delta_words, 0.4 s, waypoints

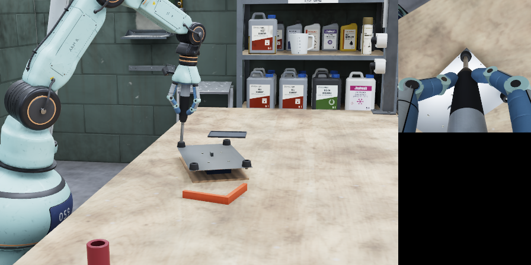R -55 318 1827, -11 99 2, 91 9 41, 24, tips 0 -18 145, 20 7 146, -16 12 146. Base. Camera 1244, 0 21 98, 100 1 0

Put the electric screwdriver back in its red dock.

R left 24 down 2 away 5 tipnear 2 tipright 11 close 15t500526484i463484473m532478473 B500500500
